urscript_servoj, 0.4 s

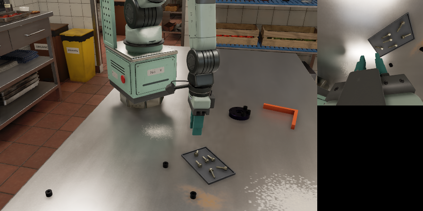R joints 90 46 -5 121 7 15 -73, -37 -425 841, -3 1 -100, -47 -88 0, 30. Camera -540 -1012 1318, 47 76 -46, 85 -53 0
servoj([1.5784, 0.7942, -0.0819, 2.1119, 0.1216, 0.2545, -1.2680])
rq_move(173)

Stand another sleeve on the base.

servoj([2.1338, 0.8396, 0.1954, 2.0315, 0.1326, 0.2437, -1.4935])
